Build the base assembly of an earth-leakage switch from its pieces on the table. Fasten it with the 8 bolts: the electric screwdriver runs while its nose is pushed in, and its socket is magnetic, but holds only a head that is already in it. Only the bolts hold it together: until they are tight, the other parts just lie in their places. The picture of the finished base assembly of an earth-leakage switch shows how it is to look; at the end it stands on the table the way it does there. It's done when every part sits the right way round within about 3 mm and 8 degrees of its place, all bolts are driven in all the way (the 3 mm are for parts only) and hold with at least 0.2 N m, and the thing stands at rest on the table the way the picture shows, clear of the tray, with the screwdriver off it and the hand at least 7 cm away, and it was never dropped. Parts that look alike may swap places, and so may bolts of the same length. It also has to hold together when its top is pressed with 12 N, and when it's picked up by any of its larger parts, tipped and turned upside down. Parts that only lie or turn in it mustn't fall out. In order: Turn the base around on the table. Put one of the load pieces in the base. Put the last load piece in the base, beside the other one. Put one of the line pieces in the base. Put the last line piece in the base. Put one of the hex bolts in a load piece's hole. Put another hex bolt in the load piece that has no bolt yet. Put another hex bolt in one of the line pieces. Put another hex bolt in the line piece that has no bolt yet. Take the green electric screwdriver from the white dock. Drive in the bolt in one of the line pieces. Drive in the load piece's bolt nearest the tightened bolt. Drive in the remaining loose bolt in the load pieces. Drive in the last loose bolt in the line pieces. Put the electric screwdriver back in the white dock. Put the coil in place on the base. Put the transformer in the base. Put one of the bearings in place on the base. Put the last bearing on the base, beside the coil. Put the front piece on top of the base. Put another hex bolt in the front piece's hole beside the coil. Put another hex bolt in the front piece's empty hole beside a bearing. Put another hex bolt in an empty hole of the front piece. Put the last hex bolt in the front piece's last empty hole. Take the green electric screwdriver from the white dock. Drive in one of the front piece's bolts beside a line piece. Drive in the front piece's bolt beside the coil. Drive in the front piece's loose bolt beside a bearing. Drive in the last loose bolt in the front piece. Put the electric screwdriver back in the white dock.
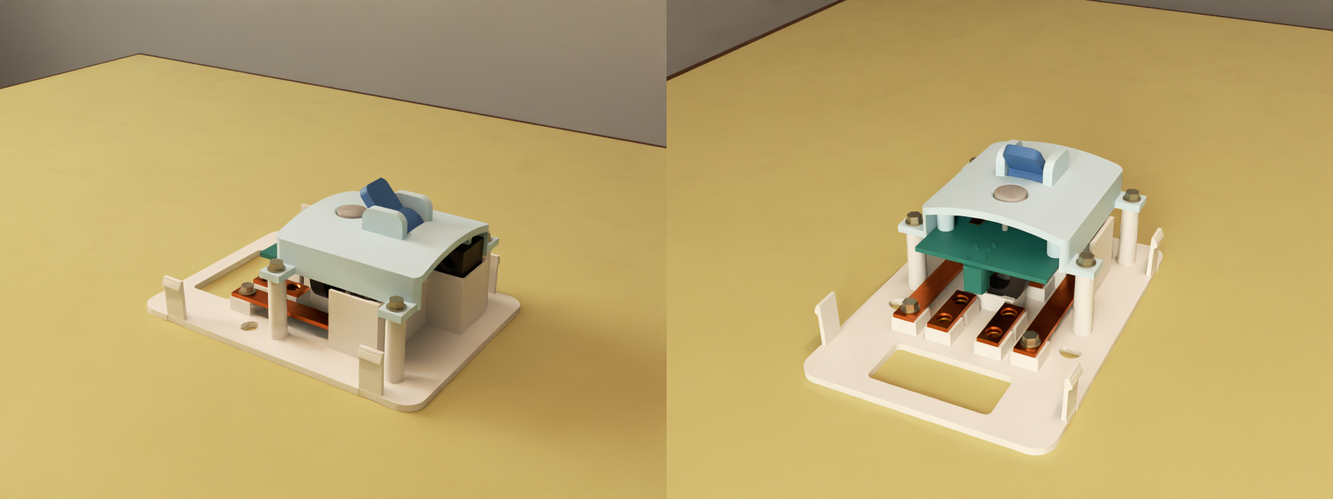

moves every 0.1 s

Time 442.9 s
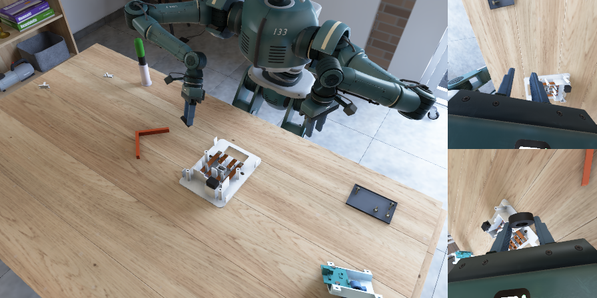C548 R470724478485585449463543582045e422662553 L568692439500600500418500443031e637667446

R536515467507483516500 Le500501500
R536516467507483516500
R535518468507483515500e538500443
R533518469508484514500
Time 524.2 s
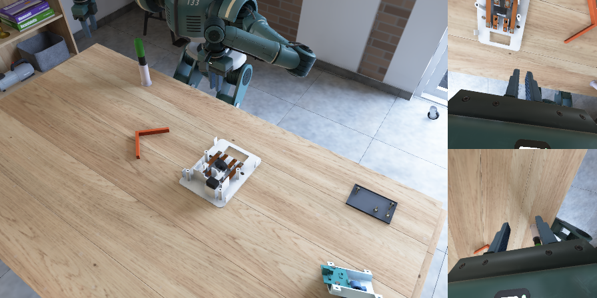C548 R367693578501600500516500599052e350655649 L494692490500600500418500558013e563668496

B500525500
B500528500
B500530500
B500532500
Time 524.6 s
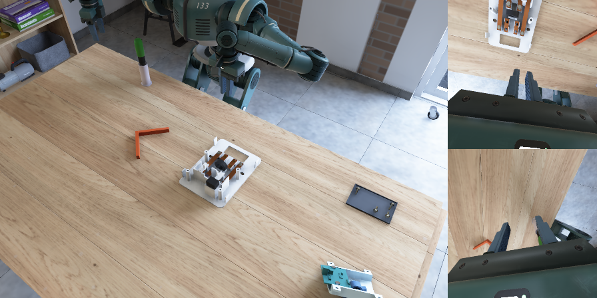C548 R377692572501600500516500599052e360655643 L504692484500600500418500558013e572668490

B500534500
B500537500
B500538500
B500539500
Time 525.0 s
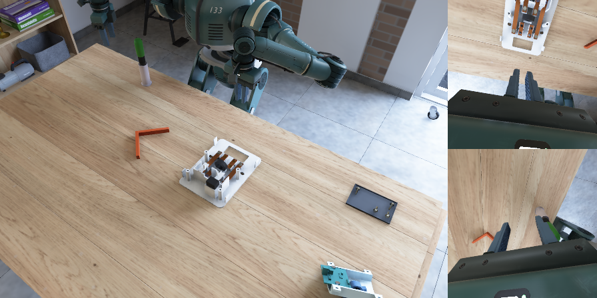C548 R389692563501600500516500599052e373655634 L517692475500600500418500558013e585668481

B500539500
B500540500
B500540500
B500540500
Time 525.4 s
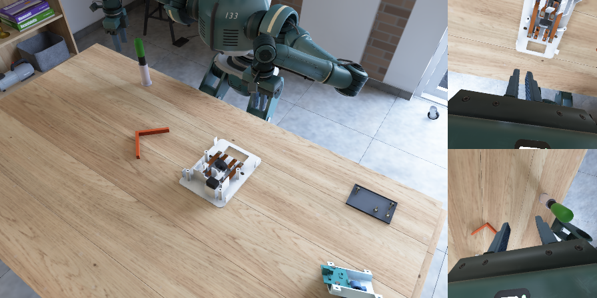C548 R403692554501600500516500599052e387655624 L531692466500600500418500558013e599668472

B500540500
B500539500
B500538500
B500537500
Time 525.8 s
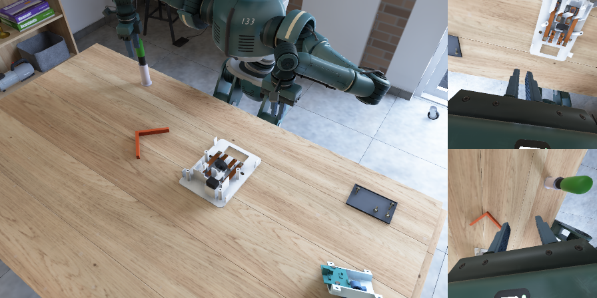C548 R417692544501600500516500599052e400655615 L544692456500600500418500558013e613668462

B500536500
B500535500
B500532500
B500530500
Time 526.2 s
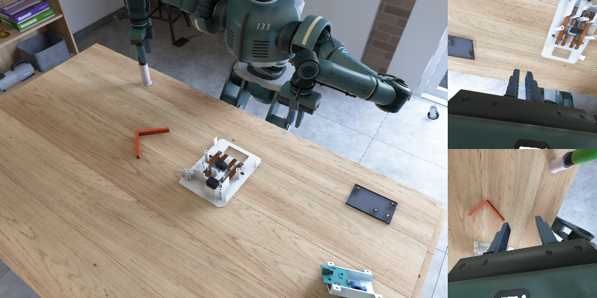C548 R429692536501600500516500599052e412655607 L557692448500600500418500558013e625668454

B500527500
B500525500
B500522500
B500520500
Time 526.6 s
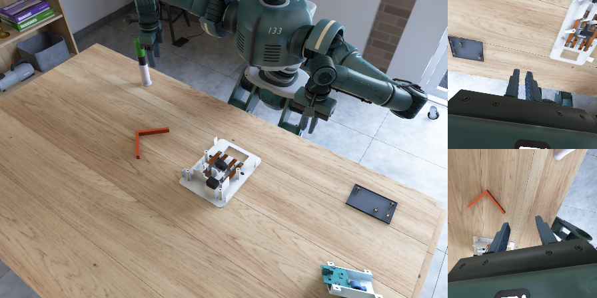C548 R438692530501600500516500599052e421655601 L565692442500600500418500558013e634668448

B500516500
B500513500
B500509500
B500506500
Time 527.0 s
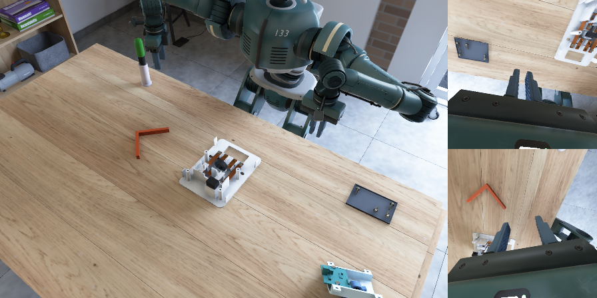C548 R443692526501600500516500599052e426655597 L570692438500600500418500558013e639668445

hold
hold
hold
hold
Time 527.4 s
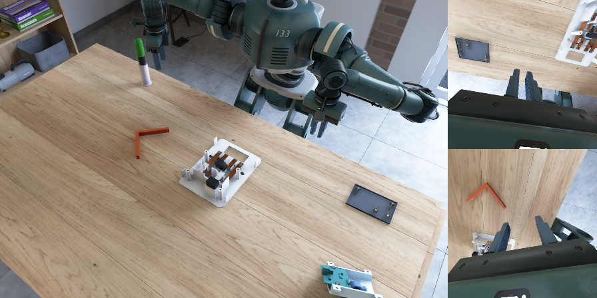C548 R443692526501600500516500599052e427655597 L571692438500600500418500558013e639668444

hold
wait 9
L500501498500501500504
L501502494499502500500
L503505487497504500500
